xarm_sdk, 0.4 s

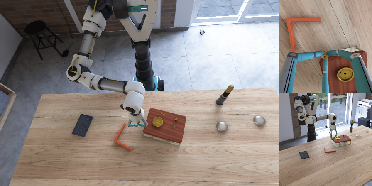R 559 -21 872, 0 0 -100, -53 85 0, 8, tips 0 -12 199, 9 5 198, -8 4 198. Base. Camera 880 70 1808, -49 -8 -86, -2 100 -9
arm.set_servo_cartesian([558.7, -21.0, 871.6, -180.0, -0.4, -148.2])
arm.set_gripper_position(41)
arm.move_thumb(0.0, -11.9, 198.6)
arm.move_index(9.3, 4.6, 198.2)
arm.move_middle(-8.5, 4.3, 198.4)
base.move(0.0, 0.0, 0.0)

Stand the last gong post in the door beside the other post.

arm.set_servo_cartesian([582.4, 82.2, 868.8, -179.9, 0.1, -148.1])
arm.set_gripper_position(0)
arm.move_thumb(0.0, -7.2, 197.4)
arm.move_index(2.8, 0.7, 195.7)
arm.move_middle(-1.5, 1.1, 195.5)
base.move(0.0, -0.1, 0.0)
